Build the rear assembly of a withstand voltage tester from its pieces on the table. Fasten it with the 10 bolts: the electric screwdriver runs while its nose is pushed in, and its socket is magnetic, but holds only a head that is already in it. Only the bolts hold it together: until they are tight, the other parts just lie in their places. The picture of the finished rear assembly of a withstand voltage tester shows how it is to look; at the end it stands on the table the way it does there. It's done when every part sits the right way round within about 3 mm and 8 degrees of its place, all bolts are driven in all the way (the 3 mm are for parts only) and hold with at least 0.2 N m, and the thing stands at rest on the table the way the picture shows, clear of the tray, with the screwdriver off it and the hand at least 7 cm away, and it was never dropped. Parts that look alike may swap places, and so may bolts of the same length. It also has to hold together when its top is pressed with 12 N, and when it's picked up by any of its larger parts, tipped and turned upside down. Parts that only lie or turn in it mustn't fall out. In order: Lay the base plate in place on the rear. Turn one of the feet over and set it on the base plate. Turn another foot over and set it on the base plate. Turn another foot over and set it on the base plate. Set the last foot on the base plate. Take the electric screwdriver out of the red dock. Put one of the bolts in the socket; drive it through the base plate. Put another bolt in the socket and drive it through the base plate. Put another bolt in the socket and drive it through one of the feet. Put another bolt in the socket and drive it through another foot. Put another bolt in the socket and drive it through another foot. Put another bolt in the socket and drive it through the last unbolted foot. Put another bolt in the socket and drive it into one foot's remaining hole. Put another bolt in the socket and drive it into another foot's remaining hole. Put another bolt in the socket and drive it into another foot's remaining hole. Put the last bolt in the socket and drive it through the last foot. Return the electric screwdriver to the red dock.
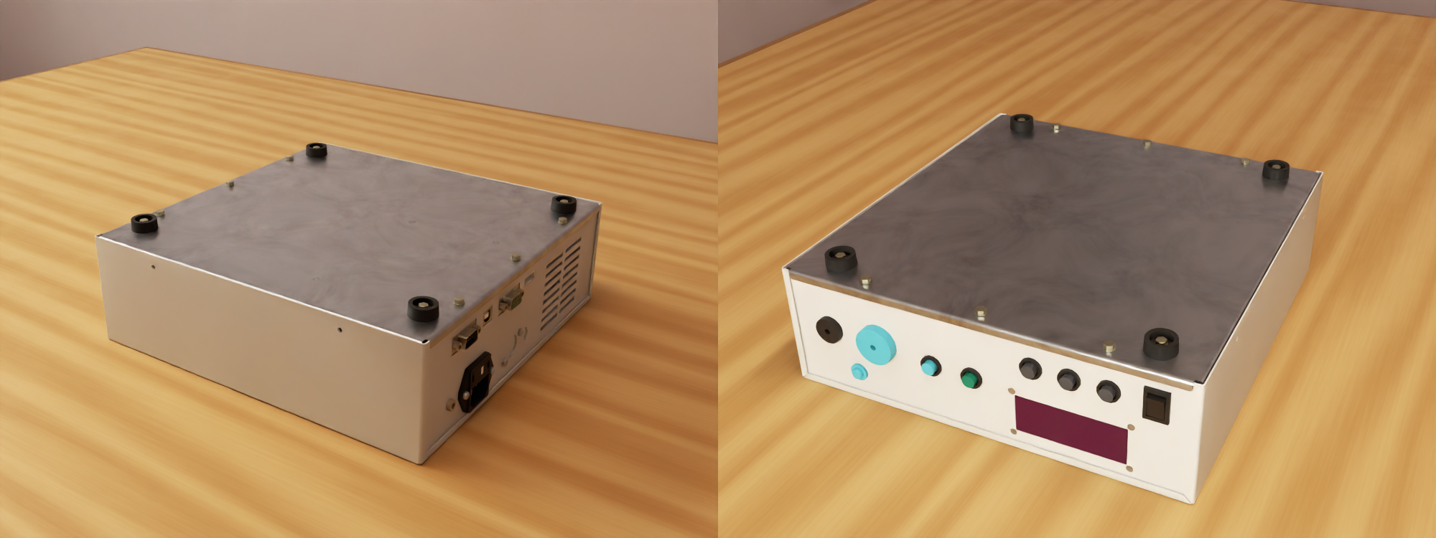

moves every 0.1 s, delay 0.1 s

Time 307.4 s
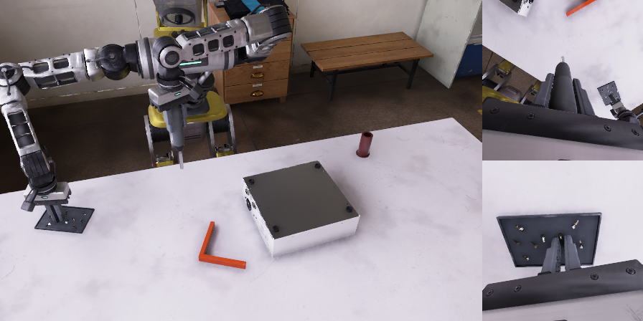C540 R359735460500600501400501492008e329649518 L455662477500600500423500436030e518604511

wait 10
R500501499500501500500
R500501499500501500492
hold
hold
R500501499
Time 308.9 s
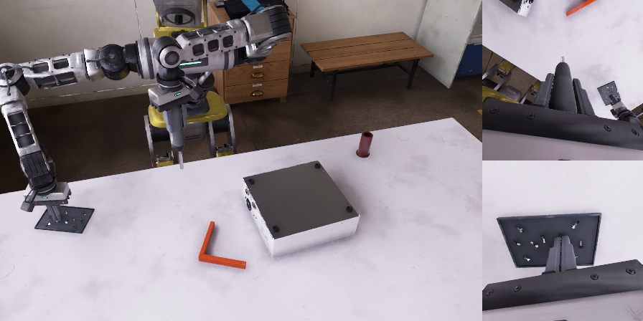C540 R359735460500600501400501493001e329649518 L455662477500600500423500436030e518604511

hold
hold
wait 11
R500499500
R503496501501498499500
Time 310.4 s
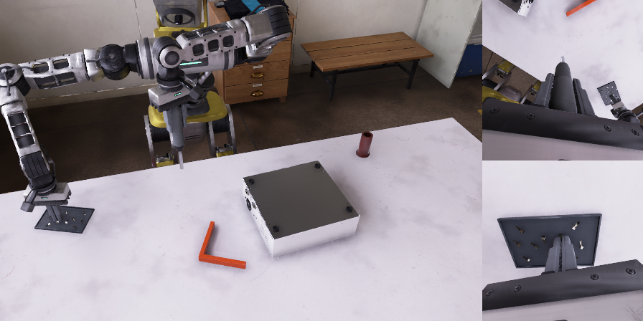C540 R359735460501600501400501493002e329649518 L455662477500600500423500436030e518604511

R511491502502494496500
R520489503502488492500
R533491506504480487500
R544492508506474483500
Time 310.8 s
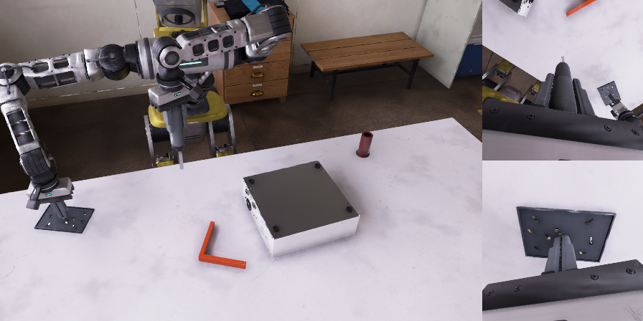C540 R368731462512599506404513475002e329650517 L455662477500600500423500436030e518604511

R550492509505470480500
R552490509504469477500
R553488509502469475500
R553486509500470474500
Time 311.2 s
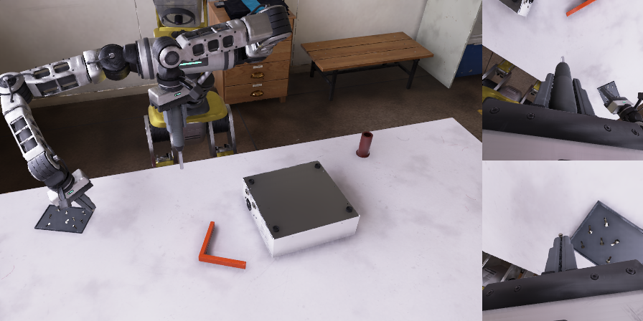C540 R391727466537590523435543437002e333656511 L455662477500600500423500436030e518604511

R551486508498473474500
R549486508496475474500
R548486508494476472500
R549485508492477470500
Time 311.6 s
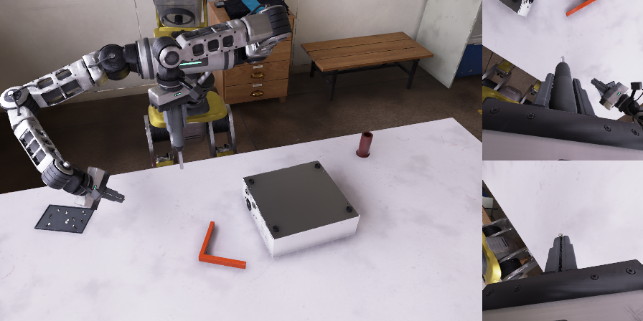C540 R416719470561568540493555417002e338664504 L455662477500600500423500436030e518604511

R550485508491479468500
R551485507490481467500e519523486
R552487508488483466500
R551490509487486466500
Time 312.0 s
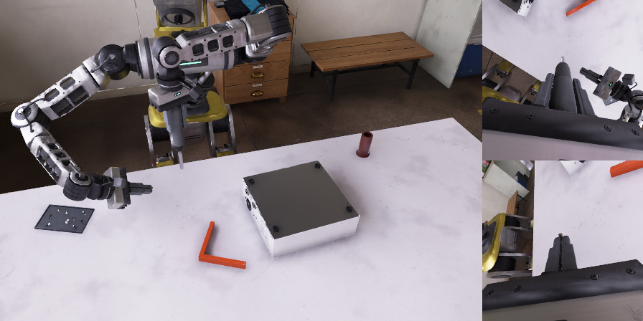C540 R439713474576540551540532414002e347675498 L455662477500600500423500436030e518603511

R545494508488489469500
R538497506489491473500
R527498505492494480500
R516498503496497488500
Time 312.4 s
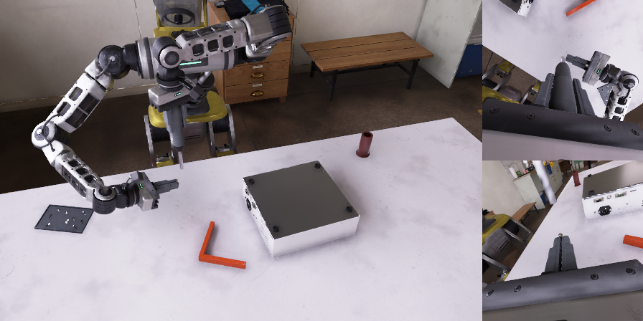C540 R453712476581518556557503418002e358687496 L455662477500600500423500436030e518603511

R507499501498499495500
hold
R500500500
hold
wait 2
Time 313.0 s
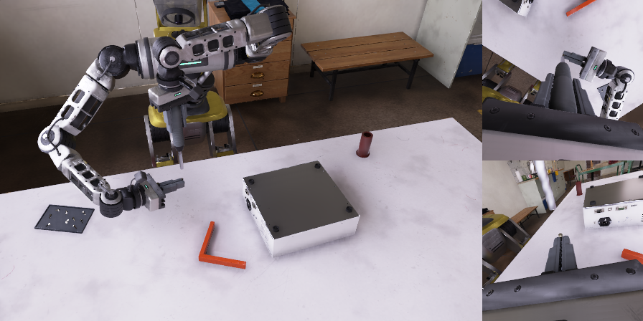C540 R454711477581517556557501418002e360689496 L455662477500600500423500436030e518603511

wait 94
R500497500
R501494500
R501488501
R501482501
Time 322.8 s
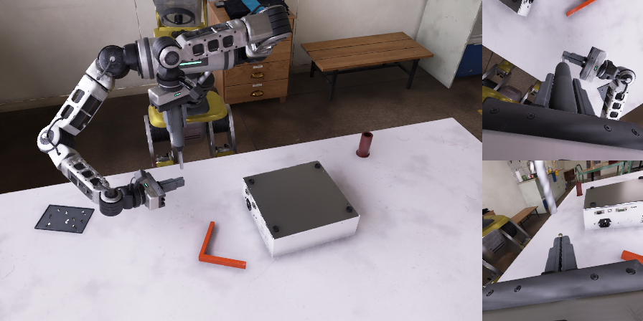C540 R454708477581517556557501418002e359688495 L455662477500600500423500436030e518603511

R501482501
R501486501
R501490501
R501493500
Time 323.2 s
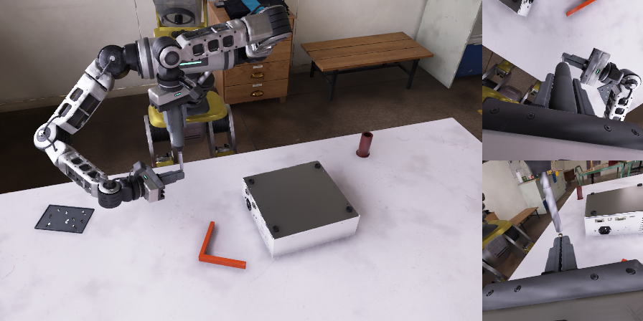C540 R455702477581517556557501418002e358686495 L455662477500600500423500436030e518603511

R501495500
R500497500
hold
R500498500
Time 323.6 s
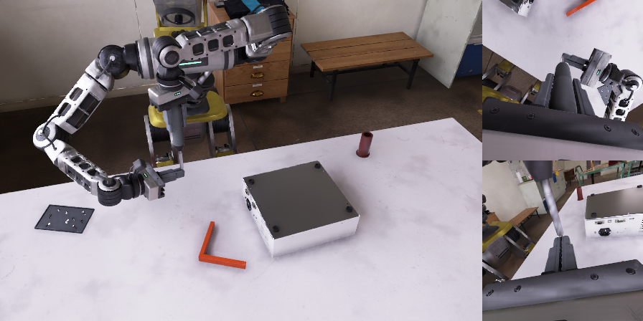C540 R455701477581518556557501418002e357685494 L455661477500600500423500436030e518603511

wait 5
L500501500500501500500
L500501500500508500500
L500500500500517500500
L500500500500526500500
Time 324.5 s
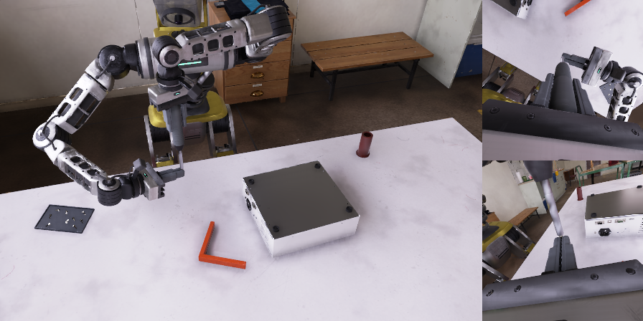C540 R455701477581517556557501418001e357685494 L454661477500600500416500446030e518604511

L500501500500531500500
L500501500500533500500
L500500500500534500500
L500500500499534500500
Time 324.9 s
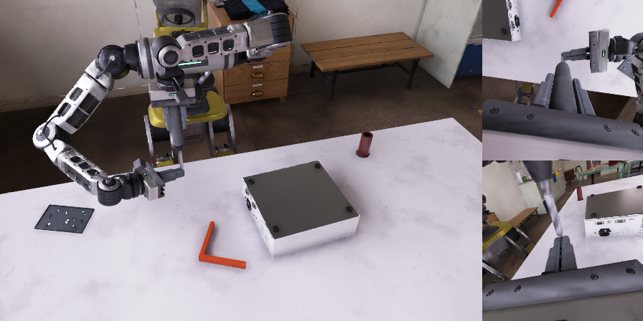C540 R455701477581517556557501418001e357685494 L454661477500600501400500493030e519608509

L500500500499534501500
L500500500500531501500
L500500500500527500500
L500500500500517500500
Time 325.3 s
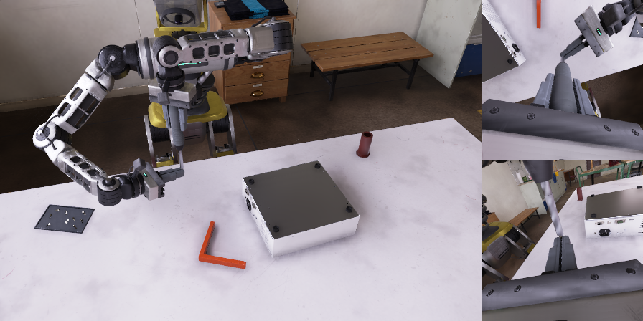C540 R455701477581517556557501418002e357685494 L455661477500600500408500539030e520611507

hold
hold
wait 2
L500499500499500500500
hold
